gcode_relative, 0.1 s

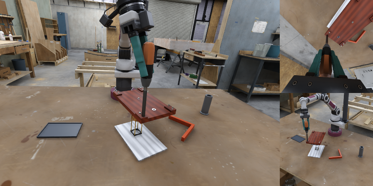R 539 28 316, 21 29 -93, -80 59 0, 29. Camera 910 -54 407, -91 16 -38, 15 99 7

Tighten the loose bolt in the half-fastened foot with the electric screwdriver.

G91 G1 X0.2 Y-0.4 Z-0.2 A0.0 B0.0 C0.0 S0.3
